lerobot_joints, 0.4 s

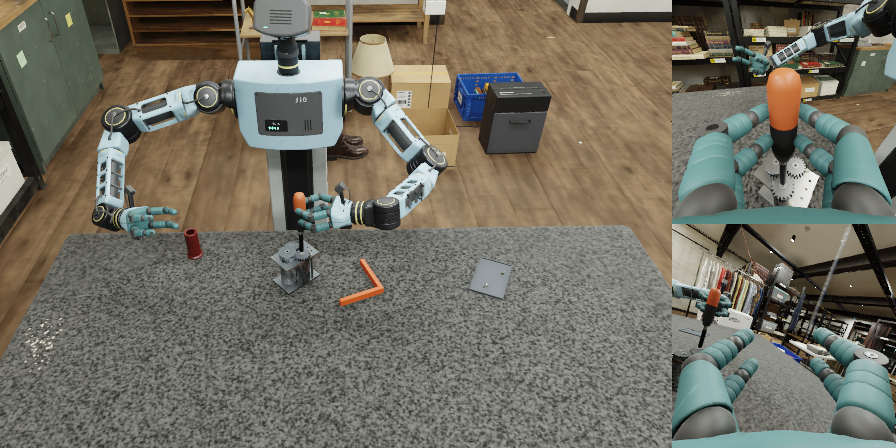R joints 30 79 -56 88 25 67 119, 503 -310 262, 47 83 30, 75 -56 36, 59, tips 19 -38 131, 19 37 131, -19 37 131, -19 -37 130. L joints 48 41 -47 88 136 -74 13, 463 48 257, -25 -96 -16, -97 25 0, 24, tips 19 20 131, 19 -20 130, -19 -19 130, -19 18 130. Torso joints 661. Base. Camera 1596 121 1146, -77 1 -63, 1 100 0
{"right_j1.pos": 30.4, "right_j2.pos": 78.8, "right_j3.pos": -56.2, "right_j4.pos": 87.7, "right_j5.pos": 24.6, "right_j6.pos": 66.5, "right_j7.pos": 119.4, "right_grip.pos": 53, "right_thumb_x.pos": 18.6, "right_thumb_y.pos": -37.7, "right_thumb_z.pos": 130.7, "right_index_x.pos": 18.6, "right_index_y.pos": 37.5, "right_index_z.pos": 130.9, "right_middle_x.pos": -18.6, "right_middle_y.pos": 37.5, "right_middle_z.pos": 130.7, "right_ring_x.pos": -18.6, "right_ring_y.pos": -37.2, "right_ring_z.pos": 130.5, "left_j1.pos": 48.0, "left_j2.pos": 41.0, "left_j3.pos": -46.9, "left_j4.pos": 88.0, "left_j5.pos": 136.2, "left_j6.pos": -74.4, "left_j7.pos": 13.0, "left_grip.pos": 21, "left_thumb_x.pos": 18.7, "left_thumb_y.pos": 19.9, "left_thumb_z.pos": 130.9, "left_index_x.pos": 18.6, "left_index_y.pos": -20.3, "left_index_z.pos": 130.2, "left_middle_x.pos": -18.6, "left_middle_y.pos": -19.0, "left_middle_z.pos": 130.3, "left_ring_x.pos": -18.6, "left_ring_y.pos": 18.3, "left_ring_z.pos": 130.4, "t1.pos": 661.1, "forward.pos": 0.0, "left.pos": 0.0, "turn_left.pos": 0.0}

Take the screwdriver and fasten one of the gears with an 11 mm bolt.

{"right_j1.pos": 30.4, "right_j2.pos": 79.0, "right_j3.pos": -56.2, "right_j4.pos": 87.8, "right_j5.pos": 24.7, "right_j6.pos": 66.5, "right_j7.pos": 119.3, "right_grip.pos": 53, "right_thumb_x.pos": 18.6, "right_thumb_y.pos": -37.9, "right_thumb_z.pos": 130.7, "right_index_x.pos": 18.6, "right_index_y.pos": 37.8, "right_index_z.pos": 130.9, "right_middle_x.pos": -18.6, "right_middle_y.pos": 37.0, "right_middle_z.pos": 130.8, "right_ring_x.pos": -18.6, "right_ring_y.pos": -37.6, "right_ring_z.pos": 130.5, "left_j1.pos": 48.3, "left_j2.pos": 41.3, "left_j3.pos": -46.7, "left_j4.pos": 88.4, "left_j5.pos": 136.3, "left_j6.pos": -74.3, "left_j7.pos": 13.6, "left_grip.pos": 8, "left_thumb_x.pos": 18.5, "left_thumb_y.pos": -5.0, "left_thumb_z.pos": 120.0, "left_index_x.pos": 17.6, "left_index_y.pos": 16.7, "left_index_z.pos": 107.2, "left_middle_x.pos": -18.6, "left_middle_y.pos": 13.9, "left_middle_z.pos": 113.3, "left_ring_x.pos": -19.6, "left_ring_y.pos": -13.7, "left_ring_z.pos": 114.2, "t1.pos": 661.0, "forward.pos": 0.0, "left.pos": 0.0, "turn_left.pos": 0.0}
